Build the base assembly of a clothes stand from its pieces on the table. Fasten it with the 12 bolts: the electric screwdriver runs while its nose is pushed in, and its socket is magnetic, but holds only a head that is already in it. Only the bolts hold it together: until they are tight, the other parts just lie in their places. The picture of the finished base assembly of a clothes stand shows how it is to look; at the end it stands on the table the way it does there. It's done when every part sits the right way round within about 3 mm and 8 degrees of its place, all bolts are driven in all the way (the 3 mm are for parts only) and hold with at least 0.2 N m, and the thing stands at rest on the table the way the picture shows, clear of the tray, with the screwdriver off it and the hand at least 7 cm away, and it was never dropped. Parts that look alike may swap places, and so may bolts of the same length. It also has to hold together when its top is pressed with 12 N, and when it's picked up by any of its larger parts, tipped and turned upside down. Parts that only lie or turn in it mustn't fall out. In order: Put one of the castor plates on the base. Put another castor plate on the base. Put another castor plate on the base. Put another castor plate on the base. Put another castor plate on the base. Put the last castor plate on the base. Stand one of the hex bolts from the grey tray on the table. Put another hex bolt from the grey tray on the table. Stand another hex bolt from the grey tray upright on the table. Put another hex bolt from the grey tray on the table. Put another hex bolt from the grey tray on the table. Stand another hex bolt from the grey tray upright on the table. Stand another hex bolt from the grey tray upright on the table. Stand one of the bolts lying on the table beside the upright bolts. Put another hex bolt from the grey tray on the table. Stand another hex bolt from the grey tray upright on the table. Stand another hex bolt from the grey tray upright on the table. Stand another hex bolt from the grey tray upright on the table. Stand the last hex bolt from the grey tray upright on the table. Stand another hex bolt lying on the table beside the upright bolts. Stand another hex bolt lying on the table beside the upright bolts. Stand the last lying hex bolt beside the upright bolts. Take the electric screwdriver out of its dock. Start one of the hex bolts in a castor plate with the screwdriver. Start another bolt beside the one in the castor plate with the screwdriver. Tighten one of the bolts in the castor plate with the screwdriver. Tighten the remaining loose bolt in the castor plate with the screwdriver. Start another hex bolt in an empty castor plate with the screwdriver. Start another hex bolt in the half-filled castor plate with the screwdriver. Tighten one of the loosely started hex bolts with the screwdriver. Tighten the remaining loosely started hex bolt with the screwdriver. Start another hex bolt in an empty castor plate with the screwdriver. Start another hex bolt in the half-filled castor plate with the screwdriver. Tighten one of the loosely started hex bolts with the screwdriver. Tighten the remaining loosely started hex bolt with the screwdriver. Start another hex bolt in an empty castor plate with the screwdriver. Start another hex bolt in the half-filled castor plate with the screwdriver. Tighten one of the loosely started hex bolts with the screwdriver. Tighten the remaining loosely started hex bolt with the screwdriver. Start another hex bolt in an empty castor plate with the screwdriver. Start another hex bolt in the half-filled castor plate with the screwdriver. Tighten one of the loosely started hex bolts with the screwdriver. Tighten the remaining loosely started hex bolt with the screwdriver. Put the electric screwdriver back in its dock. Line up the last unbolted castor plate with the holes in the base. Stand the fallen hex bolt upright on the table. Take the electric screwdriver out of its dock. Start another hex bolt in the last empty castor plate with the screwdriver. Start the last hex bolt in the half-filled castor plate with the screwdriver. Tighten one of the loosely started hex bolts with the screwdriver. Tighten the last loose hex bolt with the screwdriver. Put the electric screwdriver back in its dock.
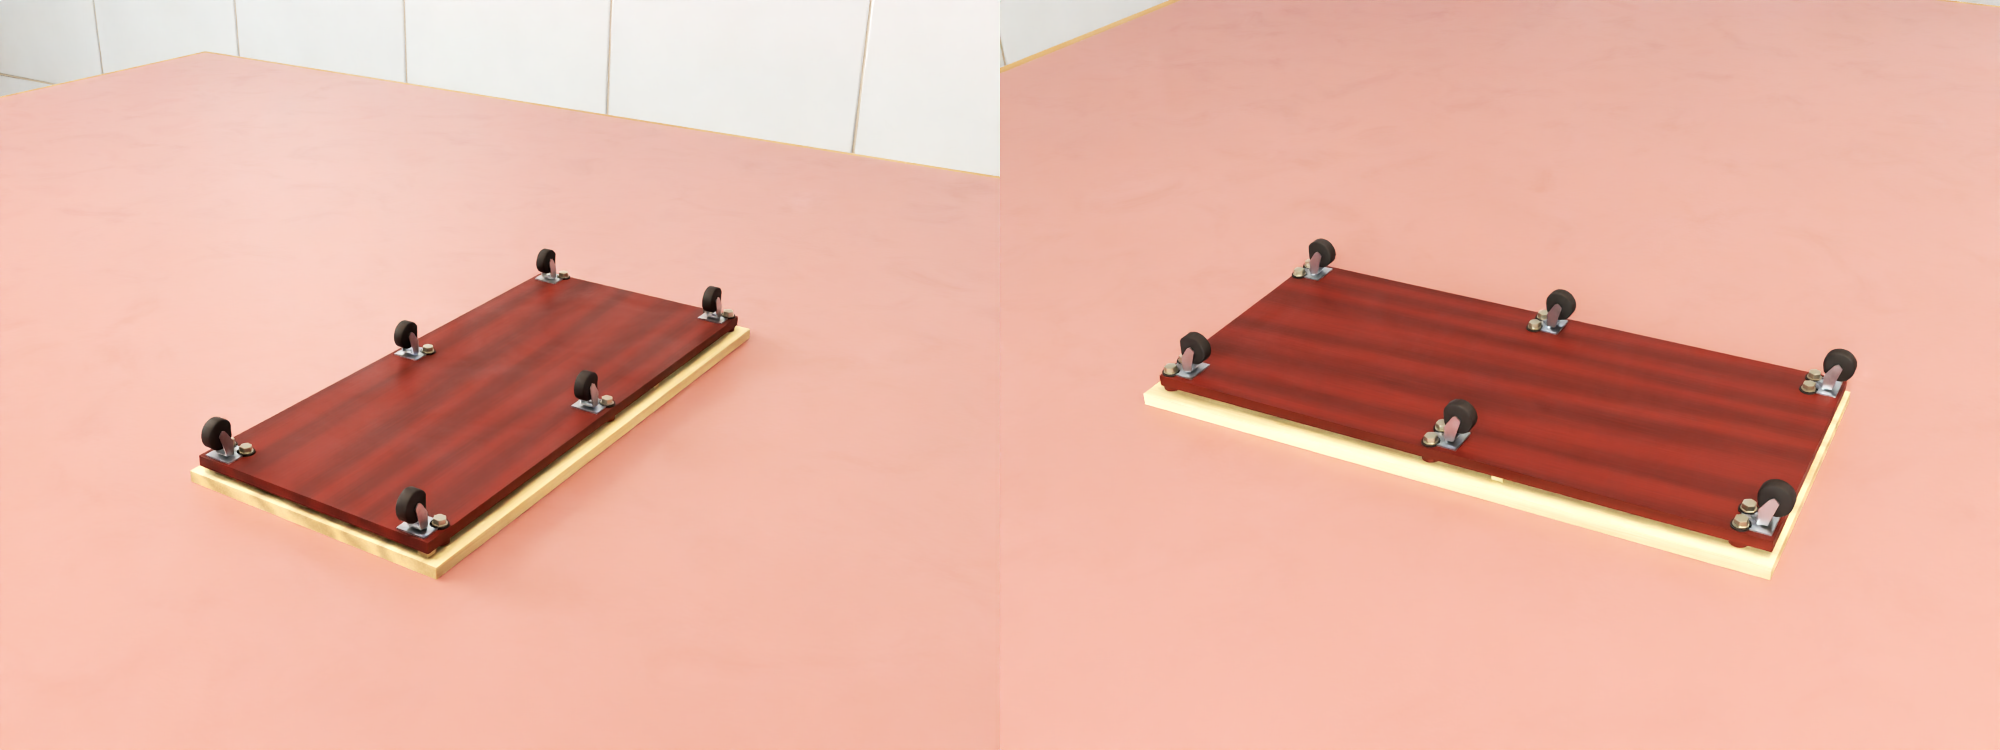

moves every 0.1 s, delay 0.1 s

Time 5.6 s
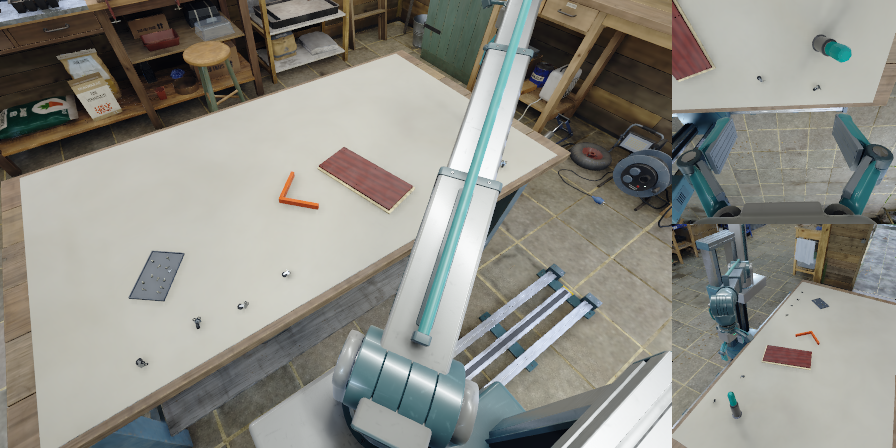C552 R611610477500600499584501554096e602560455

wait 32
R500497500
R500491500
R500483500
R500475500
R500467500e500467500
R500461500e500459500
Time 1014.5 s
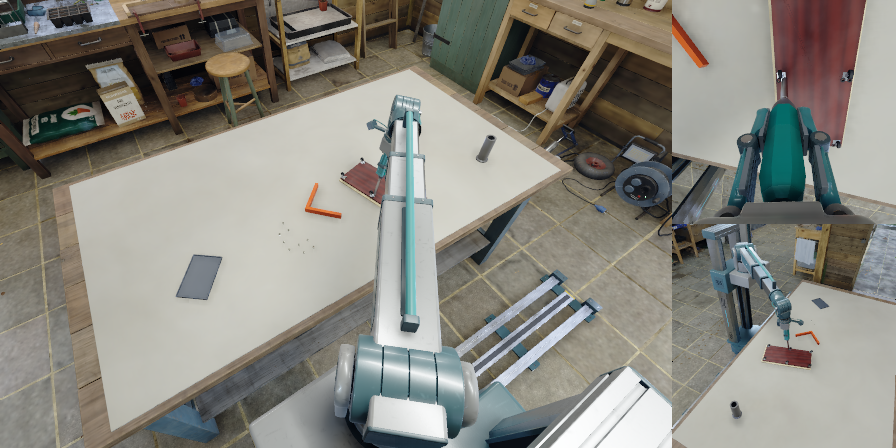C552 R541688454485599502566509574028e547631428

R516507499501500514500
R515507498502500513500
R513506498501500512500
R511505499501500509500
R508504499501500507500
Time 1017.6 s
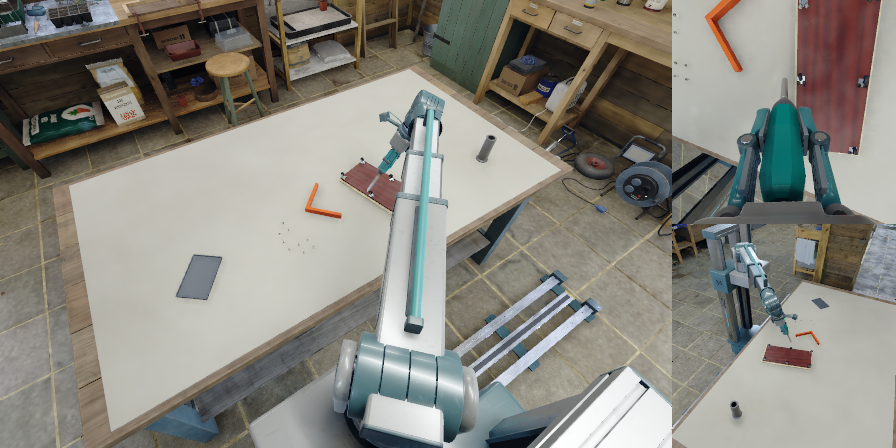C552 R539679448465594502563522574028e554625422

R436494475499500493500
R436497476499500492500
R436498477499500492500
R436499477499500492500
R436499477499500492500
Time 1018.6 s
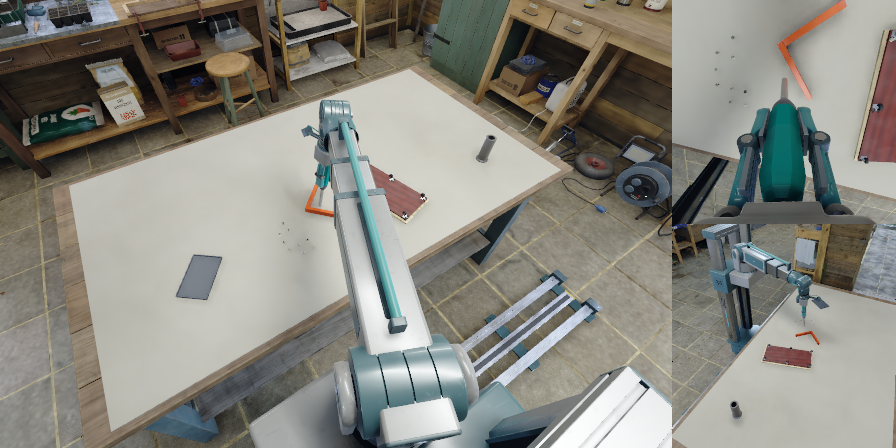C552 R489677430487599500567509574028e501621404

R438506477499500493500
R443510478499500494500
R451516481499500495500
R461521485499500496500
R472524490499500497500
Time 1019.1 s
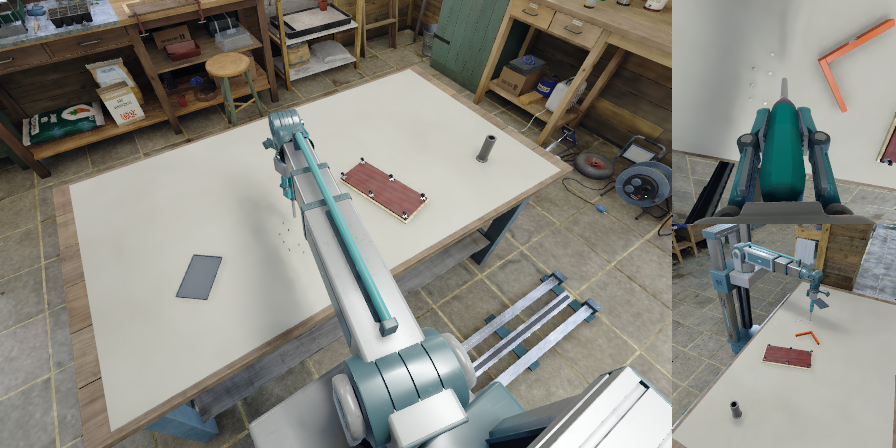C552 R466680421497600499567502574028e477623398

R482522494
R490515497
hold
R499502499
hold
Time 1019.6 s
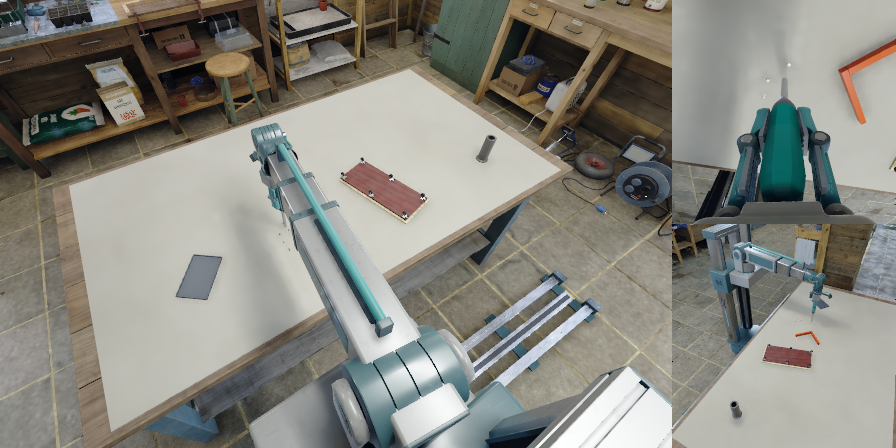C552 R458688418500600498567501574028e469630396

hold
hold
hold
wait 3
R500499500500500499500
hold
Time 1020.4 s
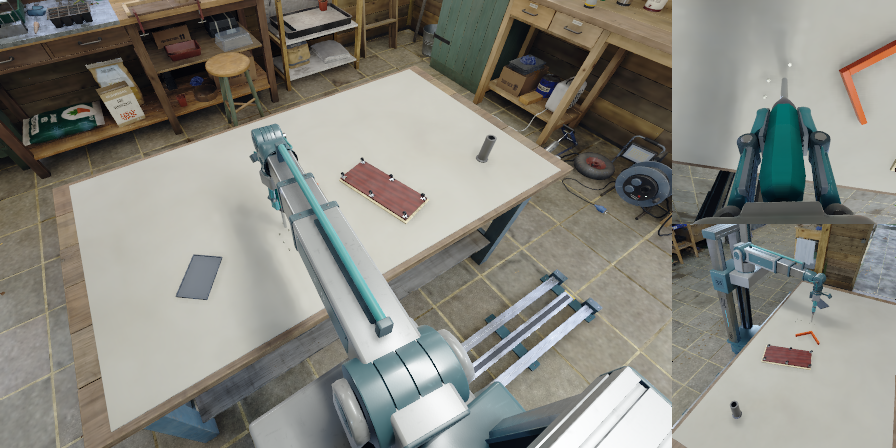C552 R458688418500600498567501574028e469630396

hold
hold
hold
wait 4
R501500499
R504501498
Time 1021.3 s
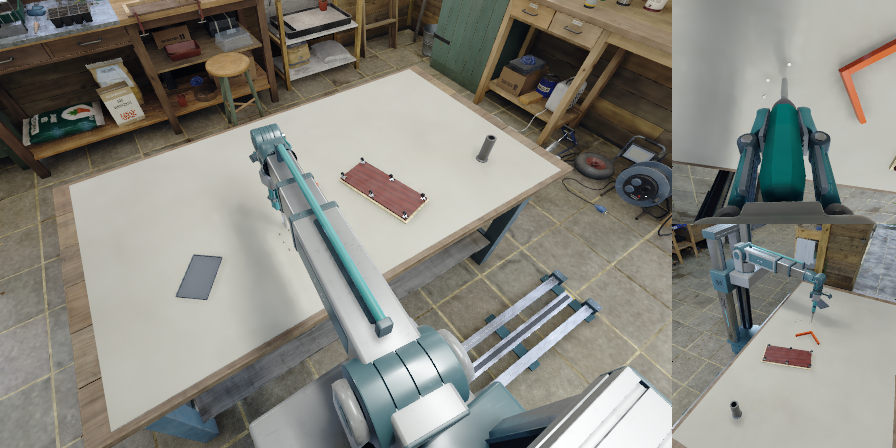C552 R458688418501600498567501574028e468630396

R507503496499500500500
R508503496
hold
R503501498
hold
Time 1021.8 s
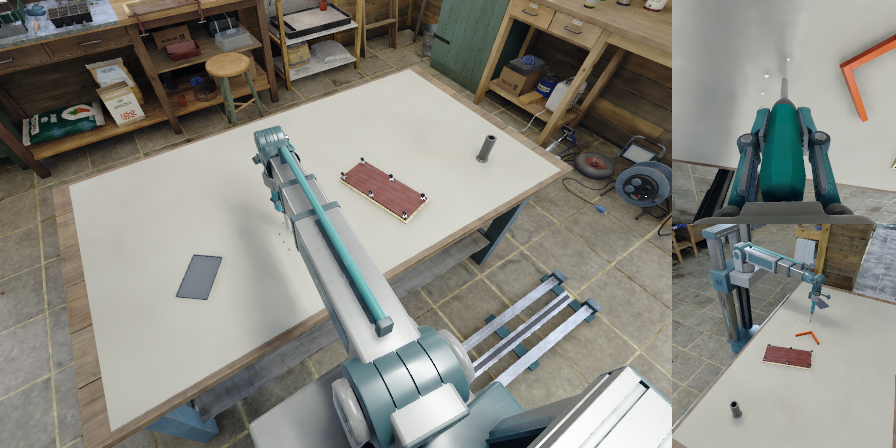C552 R460689417501600497568501574028e470631395

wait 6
R500500500
R500501500
R500502500
hold
hold
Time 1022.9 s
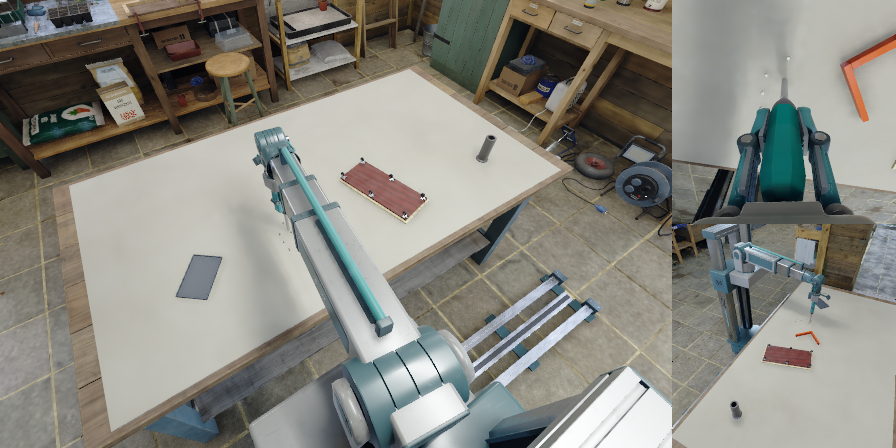C552 R460690417501600497567501574028e470632395

hold
hold
hold
hold
hold
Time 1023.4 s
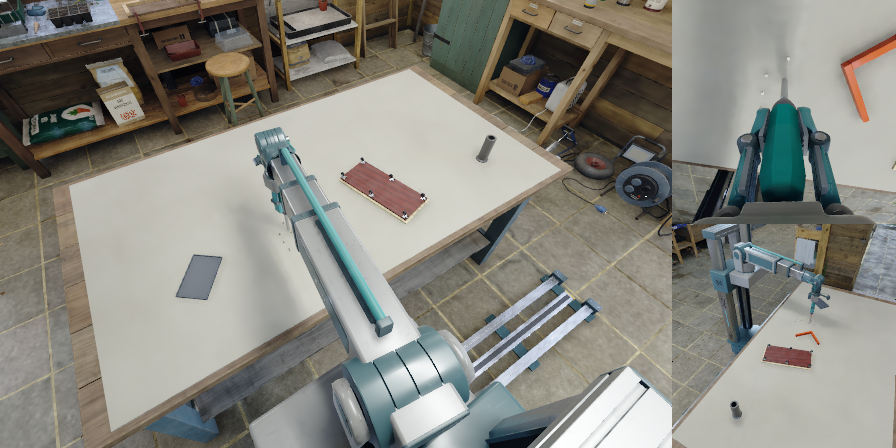C552 R460690417501600497567501574028e470632395

hold
hold
hold
hold
hold
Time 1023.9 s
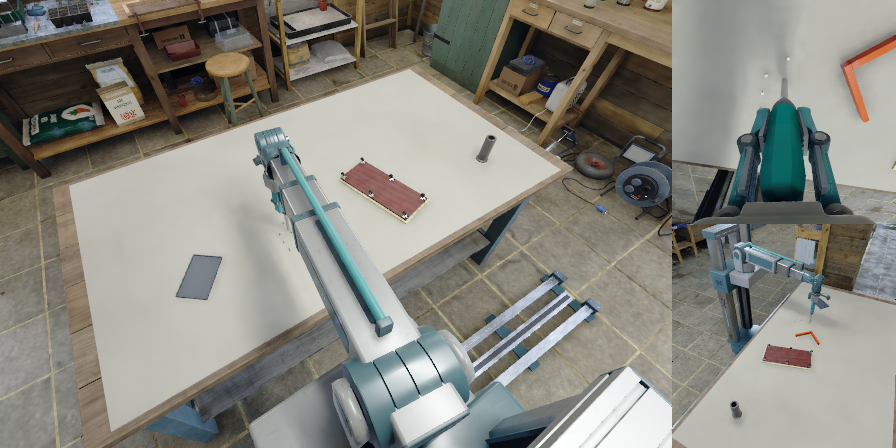C552 R460690417501600497567501574028e470632395

hold
R500500500
hold
hold
hold
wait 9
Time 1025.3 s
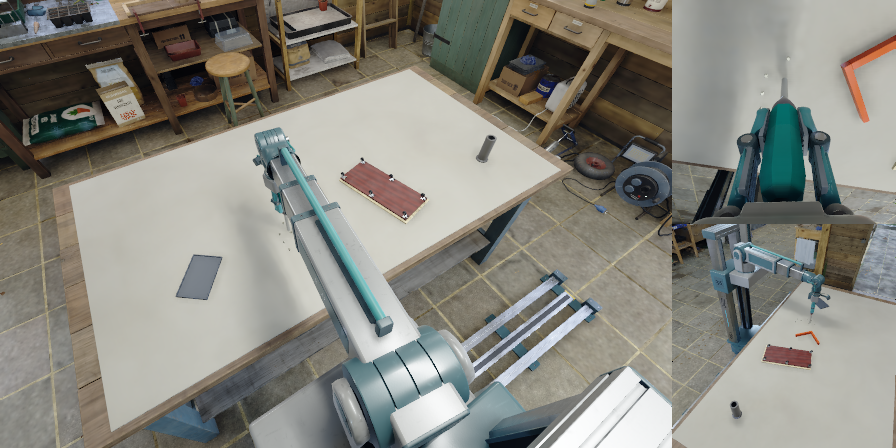C552 R460690417501600497567501574028e470632395

hold
R500500500
R500502500
R500503500
R500504500
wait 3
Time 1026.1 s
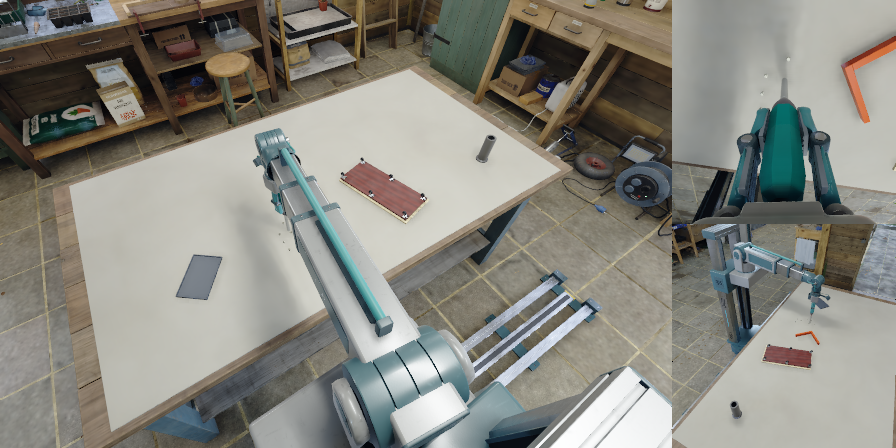C552 R460691417501600497567501574028e470633395

hold
hold
hold
R500501500
R500499500
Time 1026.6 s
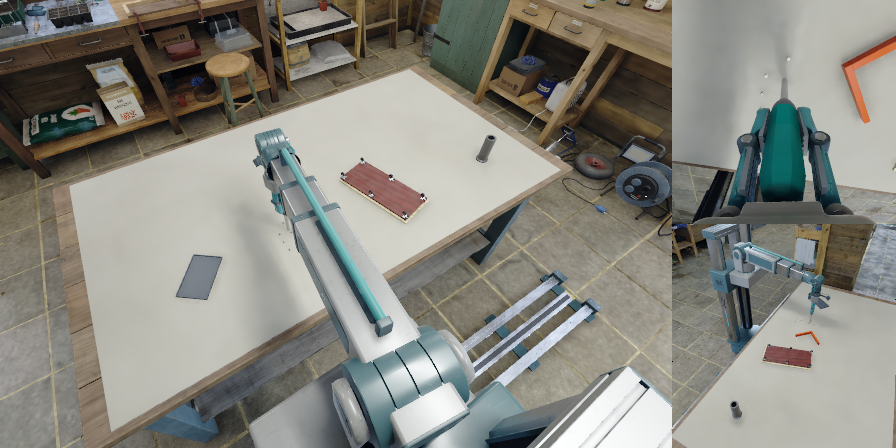C552 R460691417501600497567501574028e470633395

hold
R500499500
hold
hold
hold
hold
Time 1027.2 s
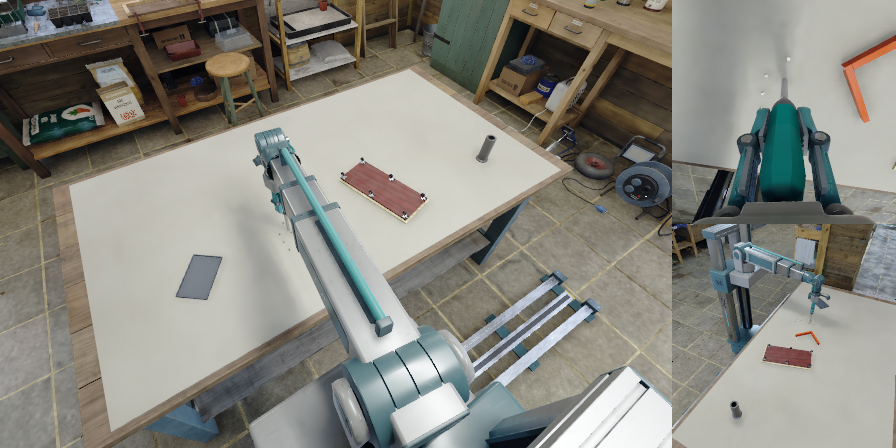C552 R460691417501600497567501574028e470632395

hold
hold
hold
hold
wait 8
R500499500
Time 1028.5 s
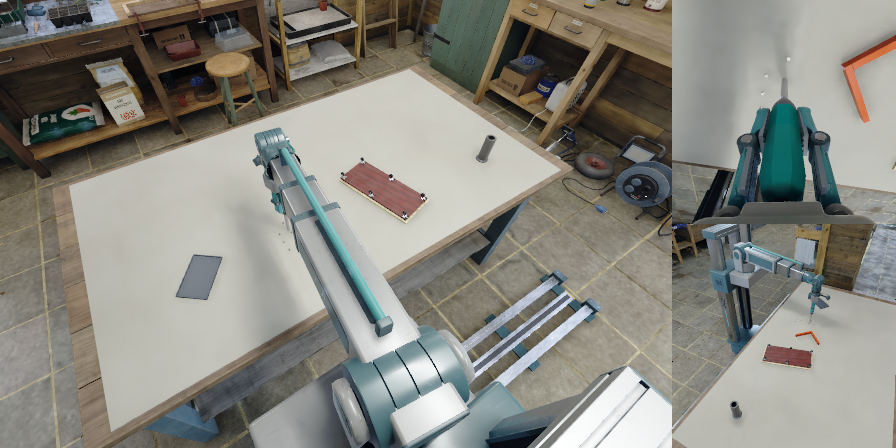C552 R460691417501600497567501574028e470632395

R500497501
R500494501
R501487501
R503478500
R509468502
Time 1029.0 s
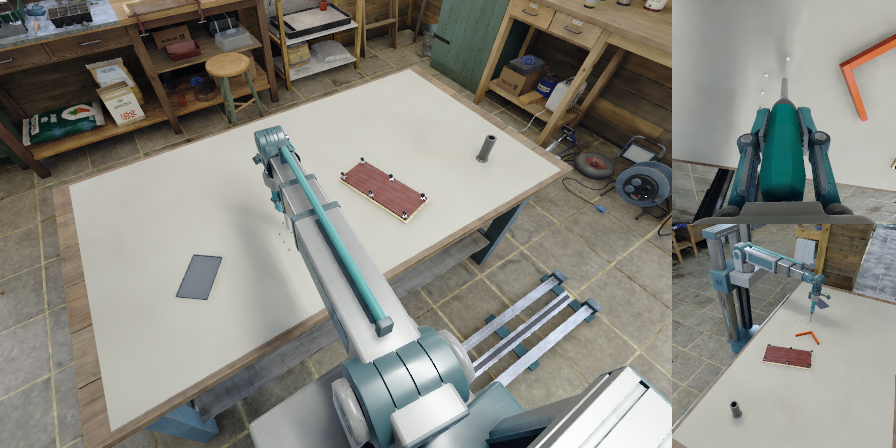C552 R460689417501600497567501574028e470631395

R518459507501500501500
R531458513
R545464520501500501500
R556474525501500501500
R562483528
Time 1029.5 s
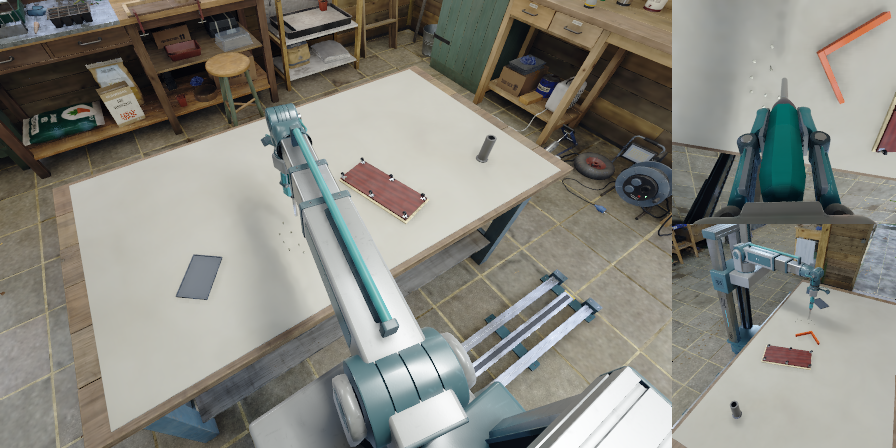C552 R471674421500600498567502574028e478619398

R564489529502500501500
R565492529
R566495529502500501500
R567498530
R566500530501500501500
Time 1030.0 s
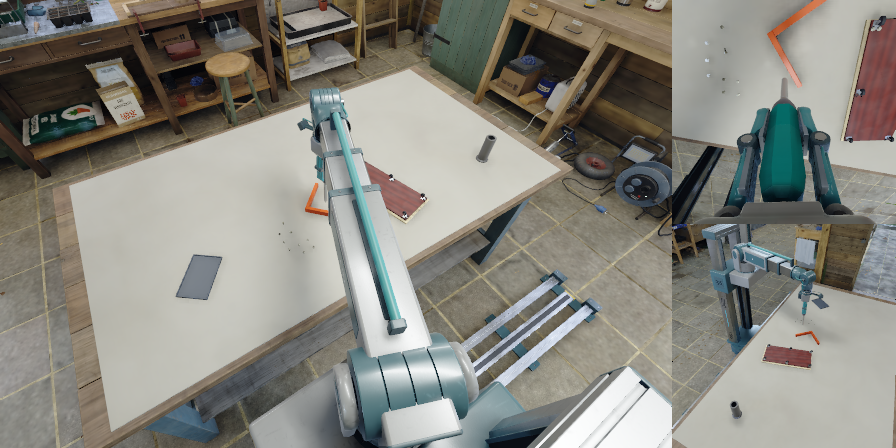C552 R496670433498600500567502574028e499615407

R566501529502500501500
R564503528
R563505527502500501500
R558509526
R551514523
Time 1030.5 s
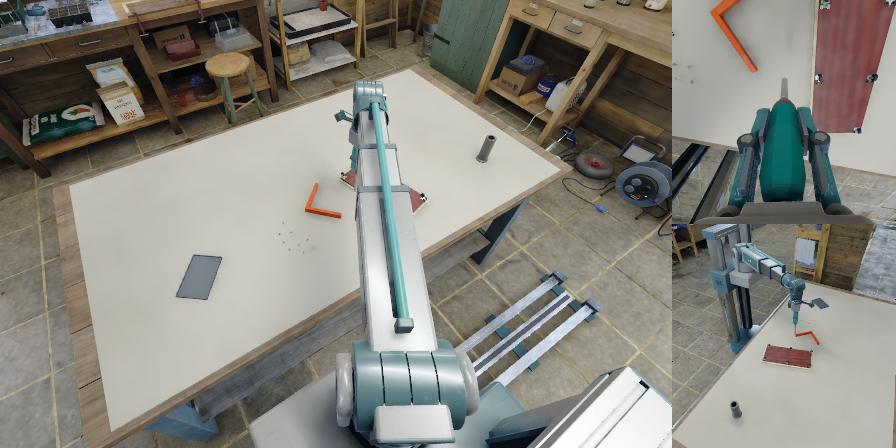C552 R521672444496600502567502574028e522616417

R540519518501500500500
R528523512
R518520507
R509513503
hold
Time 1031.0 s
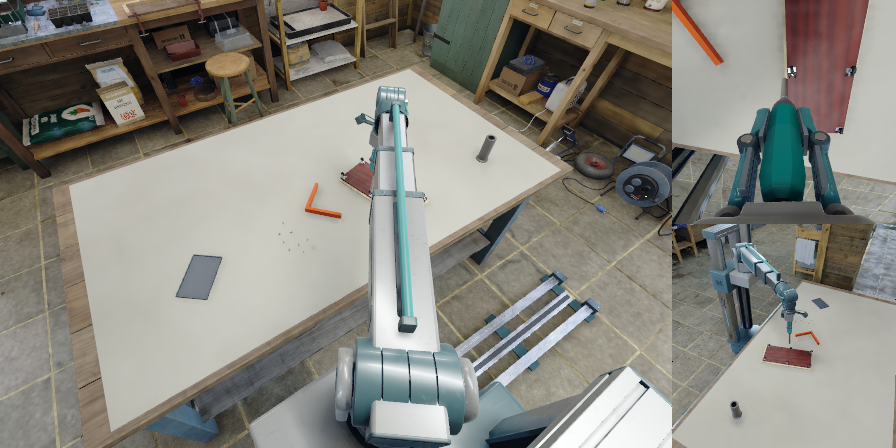C552 R534679450495600502567501574028e535622423

hold
hold
hold
hold
hold
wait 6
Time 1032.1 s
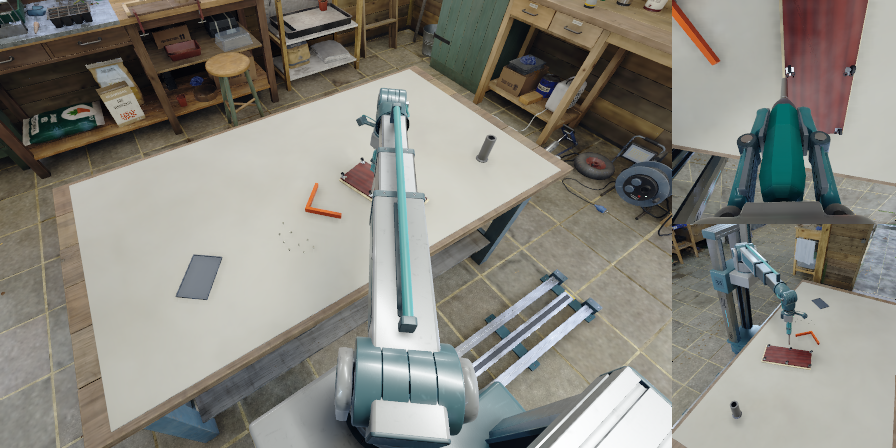C552 R535680450495600503567501574028e536624423

hold
hold
hold
hold
hold
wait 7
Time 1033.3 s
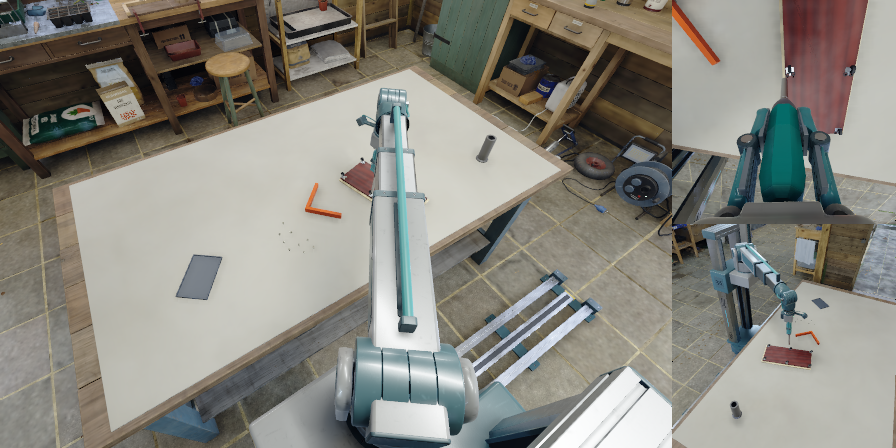C552 R535680450495600503567501574028e536624423

hold
hold
hold
hold
hold
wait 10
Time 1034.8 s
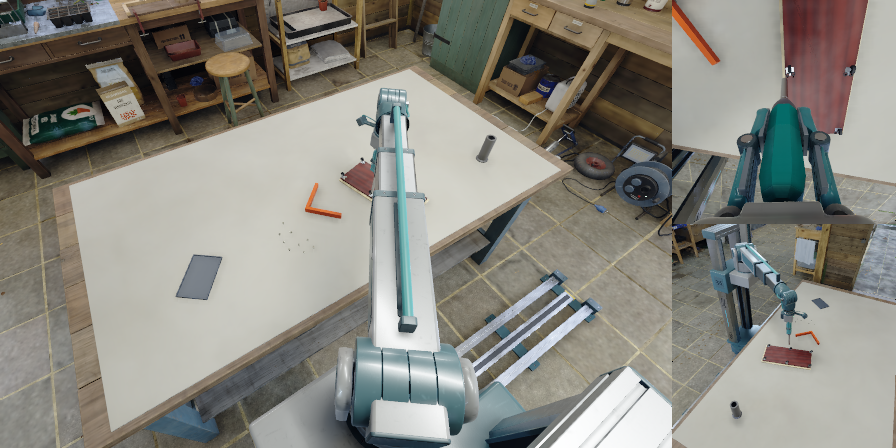C552 R535680450495600503567501574028e536624423

hold
hold
hold
hold
hold
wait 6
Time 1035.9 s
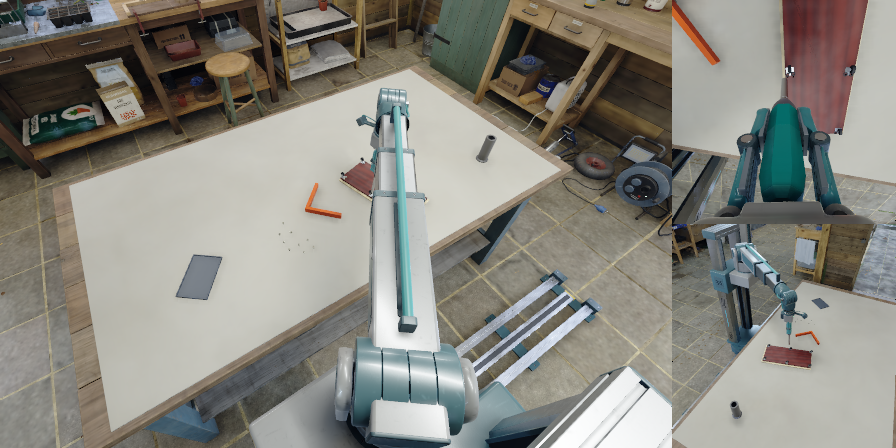C552 R535680450495600503567501574028e536624423

hold
hold
hold
hold
hold
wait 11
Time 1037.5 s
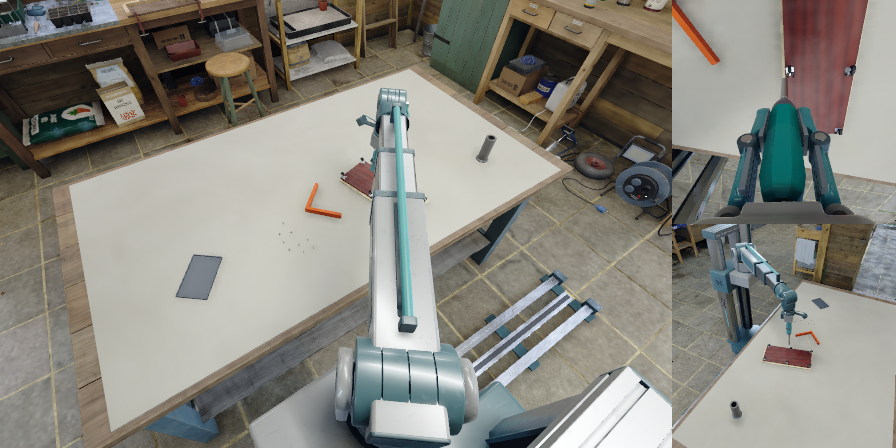C552 R535680450495600503567501574028e536624423

hold
hold
hold
hold
hold
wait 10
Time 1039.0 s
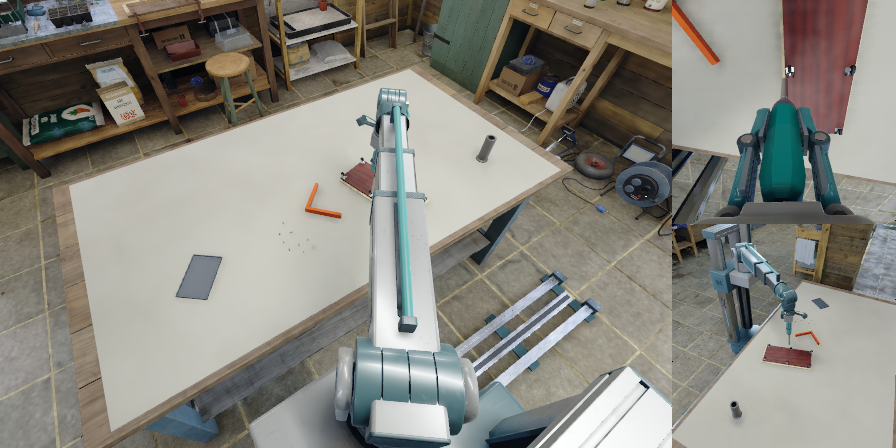C552 R535680450495600503567501574028e536624423

hold
R503498498
R510496493
R521494486
R535494478
R545495472
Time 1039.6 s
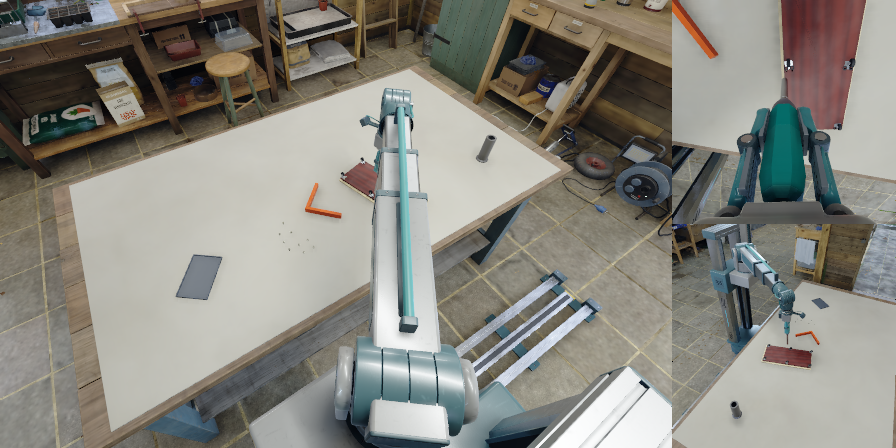C552 R539679448495600503567501574028e538623422

R553496467
R553497466
R550499468
R543501472
R534505478
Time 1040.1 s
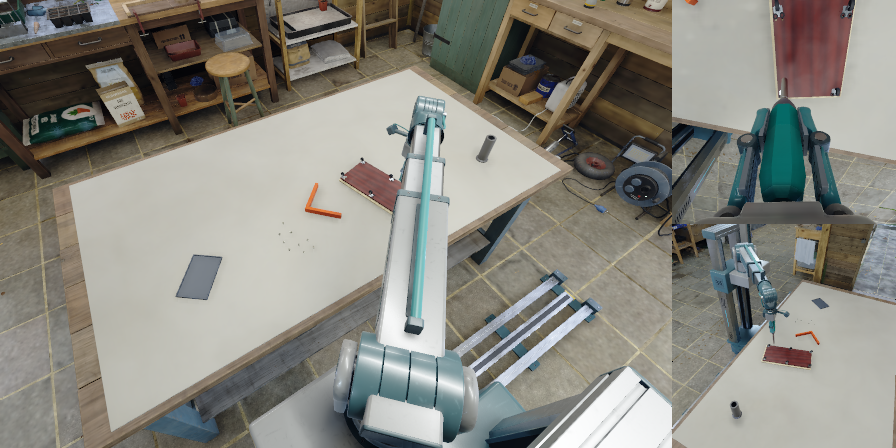C552 R558678436495600503567501574028e554622410

R524507484
R513506490
R506503495
hold
hold
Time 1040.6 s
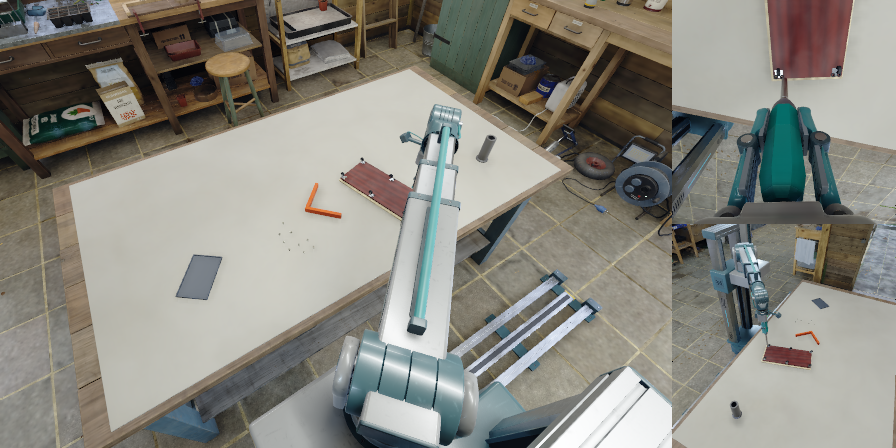C552 R566681431495600503567501574028e562624405

hold
hold
hold
hold
hold
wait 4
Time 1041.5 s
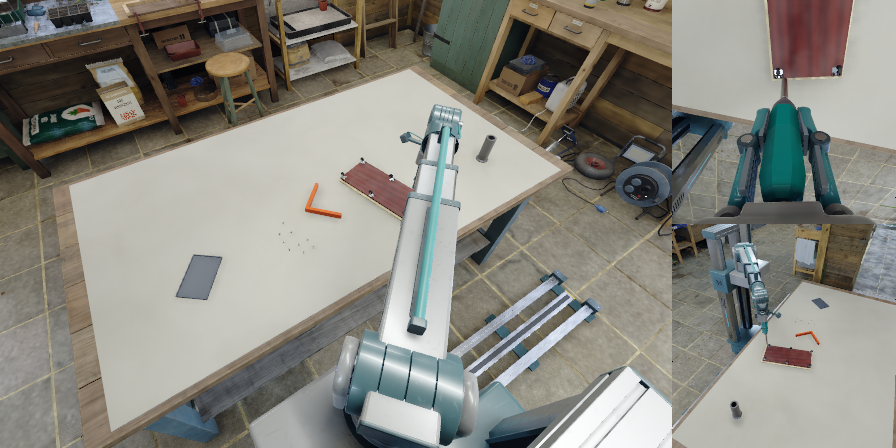C552 R566681430495600503567501574028e562624405

hold
hold
hold
hold
hold
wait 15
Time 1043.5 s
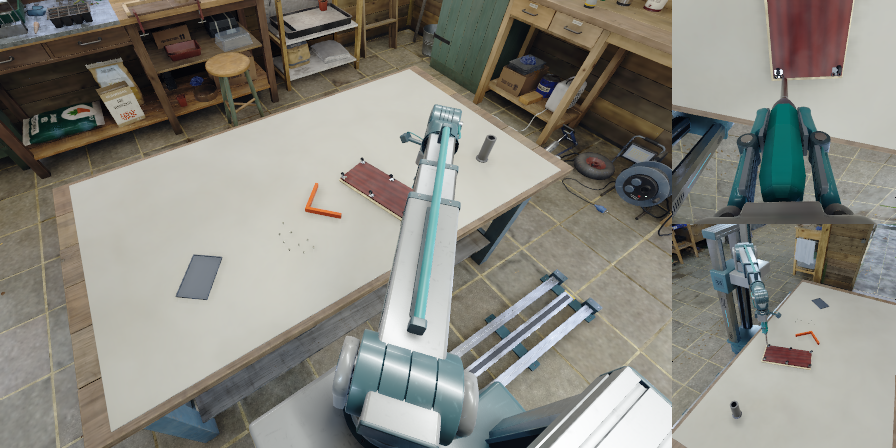C552 R566681430495600503567501574028e562624405

hold
hold
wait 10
R500500500
R499505499
R497513496
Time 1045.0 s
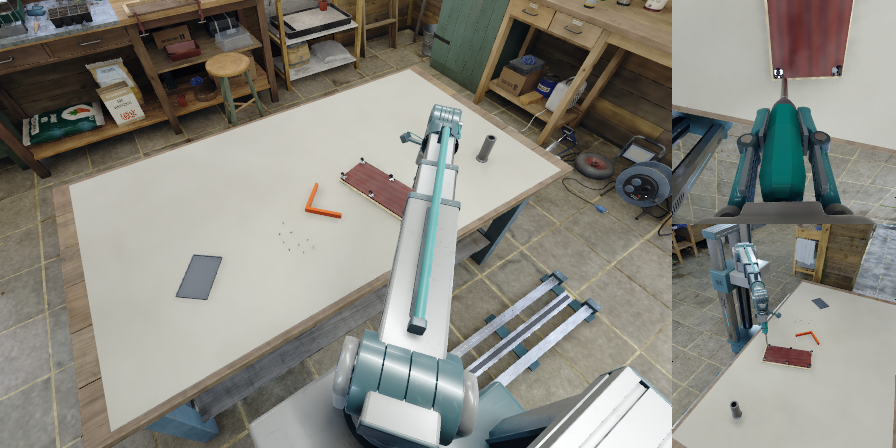C552 R566681430495600503567501574028e562624405

R496518495500500499500
R497515495
hold
hold
hold
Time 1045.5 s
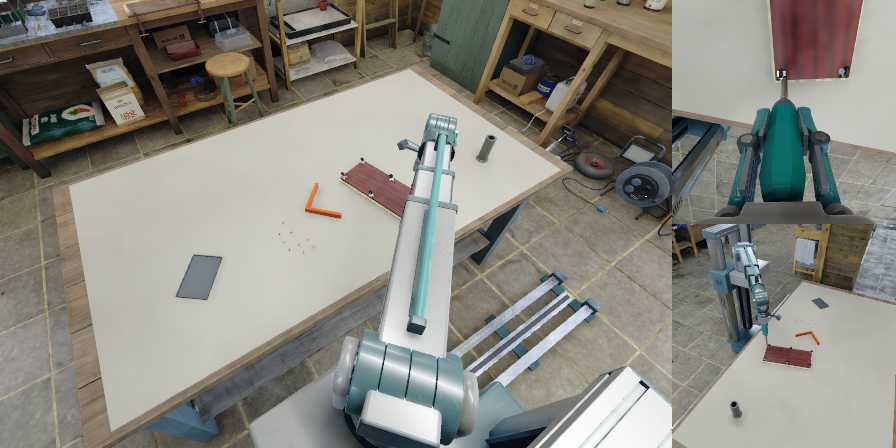C552 R565686429496600503567501574028e561628403

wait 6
R500500500
R500502500
R500505500
R500507500
R500507500
hold
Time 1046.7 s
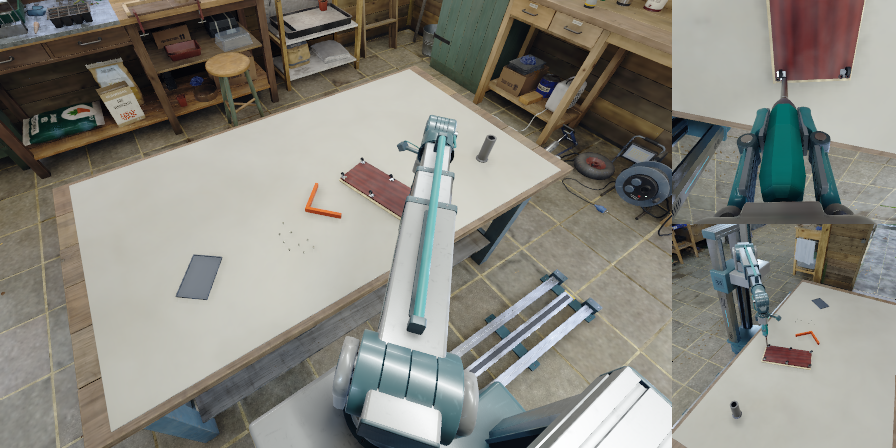C552 R565688429496600503567501574028e561630403

R500499500
hold
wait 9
R500500500
R499500499
hold
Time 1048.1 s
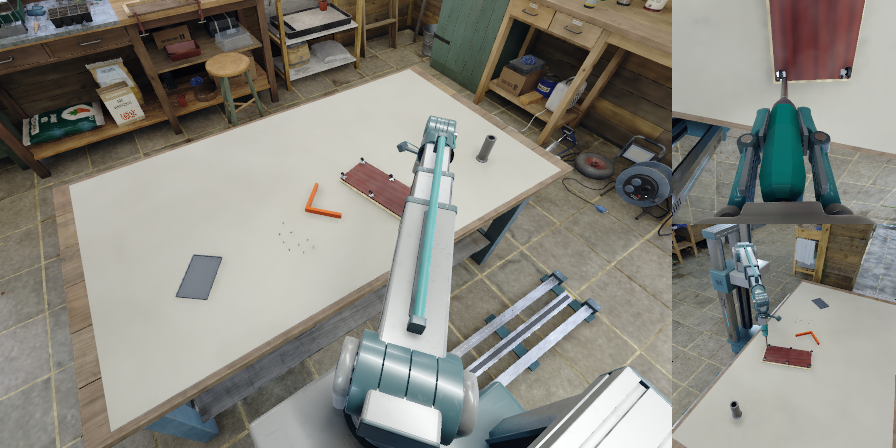C552 R565688429496600503567501574028e561630403

R499500498
hold
hold
R500500500
R501500500
hold
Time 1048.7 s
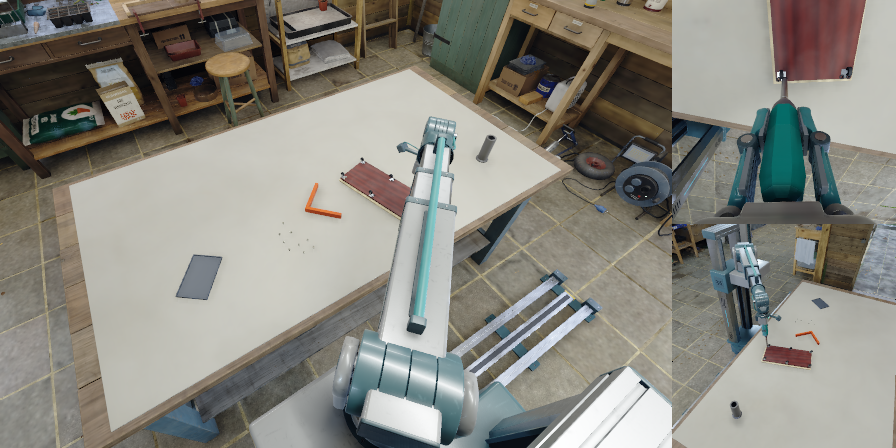C552 R565688429496600503567500574028e560630402

hold
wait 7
R500501500
R499502501
R499504501
R499506501
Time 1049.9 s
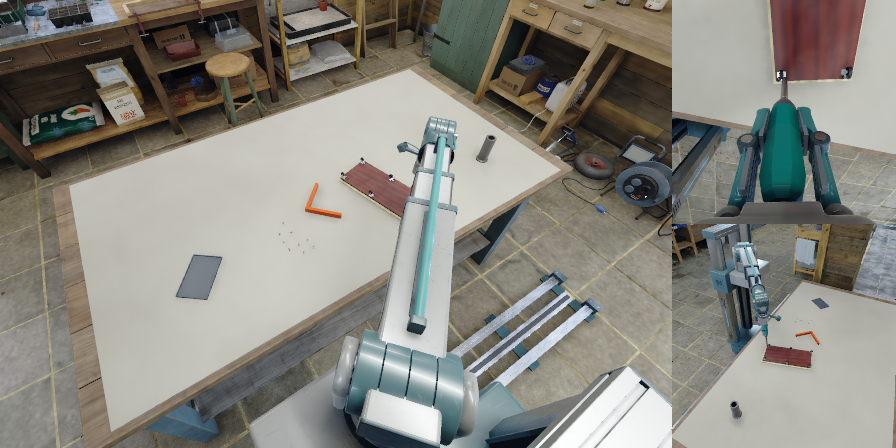C552 R565688429496600503567501574028e561630403

R499506500
hold
hold
hold
hold
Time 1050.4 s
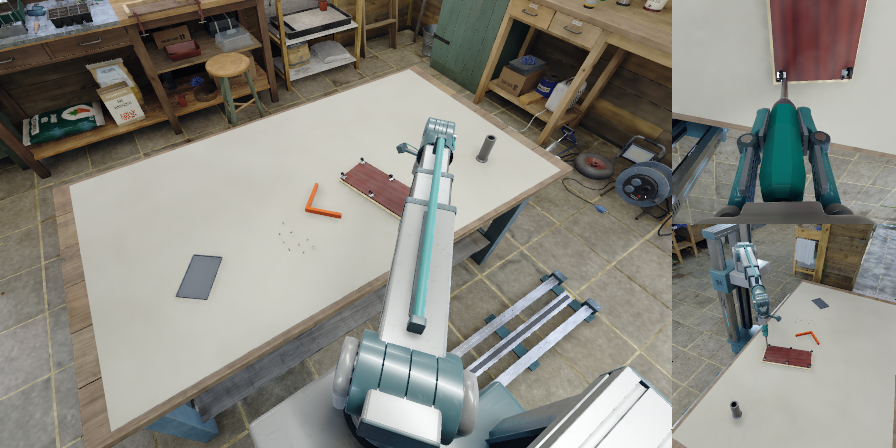C552 R565689429496600503567500574028e560631403

hold
hold
hold
hold
hold
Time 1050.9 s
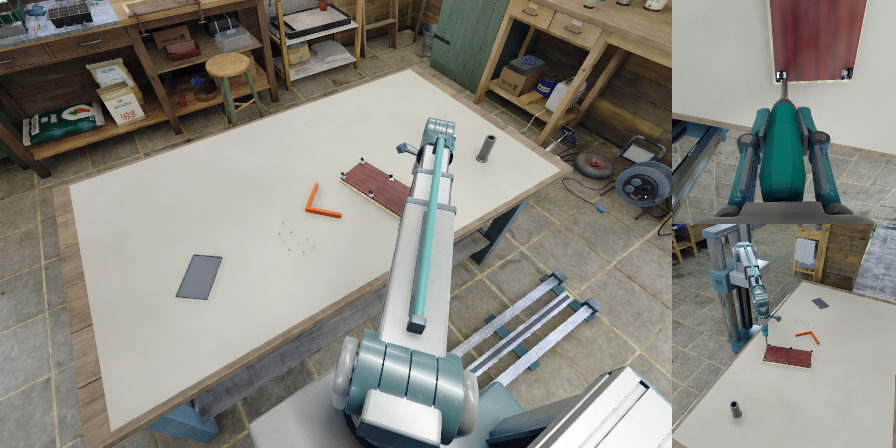C552 R565689429496600503567500574028e560631403

R500502500
R500501500
R500500500
R500499500
hold
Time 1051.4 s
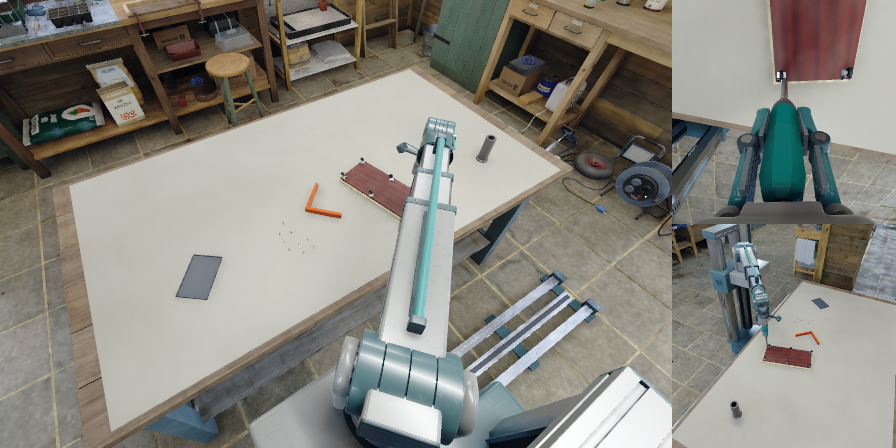C552 R565688429496600503567500574028e560630403

hold
hold
hold
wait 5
R501500500500500501500
R502501500500500502500
